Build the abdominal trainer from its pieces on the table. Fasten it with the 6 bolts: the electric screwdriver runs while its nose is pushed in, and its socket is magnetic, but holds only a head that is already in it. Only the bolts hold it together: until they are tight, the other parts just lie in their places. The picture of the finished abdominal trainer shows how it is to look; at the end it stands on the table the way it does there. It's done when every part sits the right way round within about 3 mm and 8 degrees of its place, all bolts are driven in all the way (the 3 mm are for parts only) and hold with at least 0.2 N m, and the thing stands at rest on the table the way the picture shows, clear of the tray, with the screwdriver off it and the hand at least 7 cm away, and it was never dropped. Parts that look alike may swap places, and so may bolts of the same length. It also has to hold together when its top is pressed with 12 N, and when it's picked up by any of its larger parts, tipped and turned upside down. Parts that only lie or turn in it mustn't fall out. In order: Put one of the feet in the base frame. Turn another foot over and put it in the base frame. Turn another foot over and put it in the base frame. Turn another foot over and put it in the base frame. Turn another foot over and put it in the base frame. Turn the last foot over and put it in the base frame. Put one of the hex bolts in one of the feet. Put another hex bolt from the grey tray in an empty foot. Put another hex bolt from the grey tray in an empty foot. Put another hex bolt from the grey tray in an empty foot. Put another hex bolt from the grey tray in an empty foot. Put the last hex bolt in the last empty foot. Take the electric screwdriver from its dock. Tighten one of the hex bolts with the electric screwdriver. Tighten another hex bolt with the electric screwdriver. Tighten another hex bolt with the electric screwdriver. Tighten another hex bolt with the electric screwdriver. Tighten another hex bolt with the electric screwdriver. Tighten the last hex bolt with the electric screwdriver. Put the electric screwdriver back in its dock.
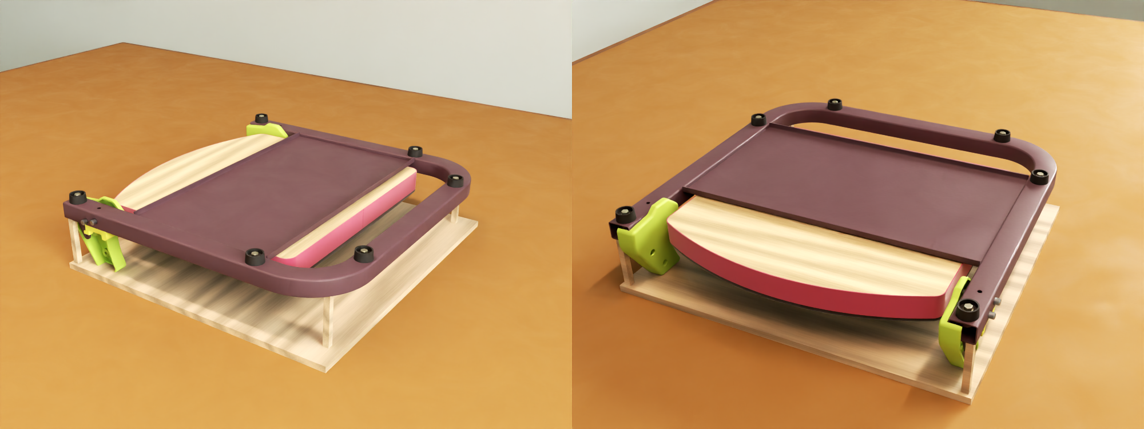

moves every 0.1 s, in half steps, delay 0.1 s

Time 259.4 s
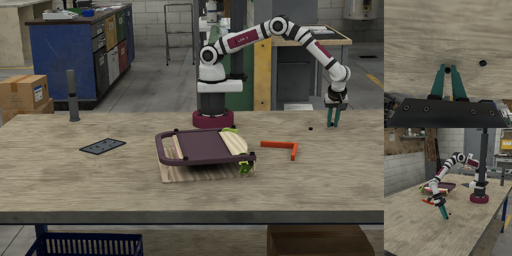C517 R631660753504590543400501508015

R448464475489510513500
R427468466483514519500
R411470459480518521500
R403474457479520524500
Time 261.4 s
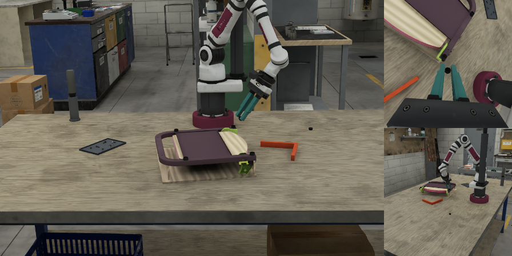C517 R534639709444583495447468579015

R394490457477522527500
R394490457477520527500
R391488459477520527500
R393488458477520527500
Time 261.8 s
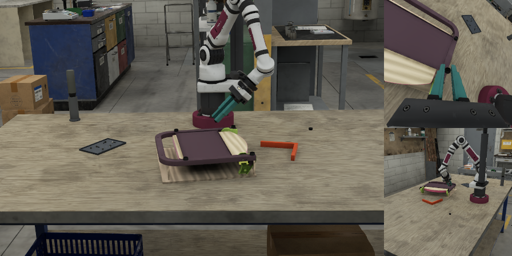C517 R511637700429570494466473590015

R395494459477520527500
R398498460477520527500
R399498462476518526500
R404496463477518525500
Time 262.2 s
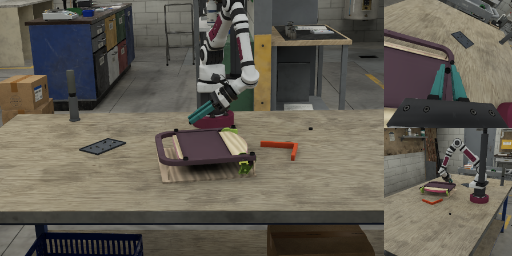C517 R489635692417556496484483597015

R415498466479516524500
R425502470482514520500
R438510476485510518500
R451518480489508513500
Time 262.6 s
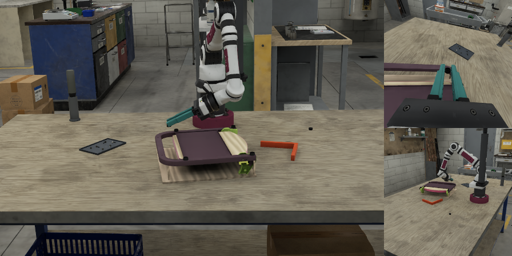C517 R470635685409542500498496600015

R471524487493504508500
R486522492496502505500
hold
R499504498
